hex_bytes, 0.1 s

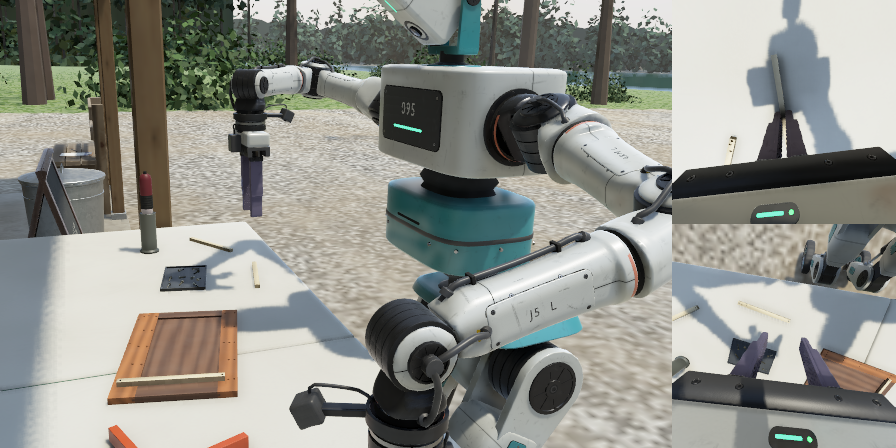R -173 319 1303, 1 100 -1, 37 -1 -93, 56. L 65 484 464, 0 100 0, -6 0 100, 7. Base. Camera 1257, 1 26 97, 100 -2 0

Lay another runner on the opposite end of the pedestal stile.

7EB85281576D7FE7FF8F480280D7AF8007FF81DFFF800800800
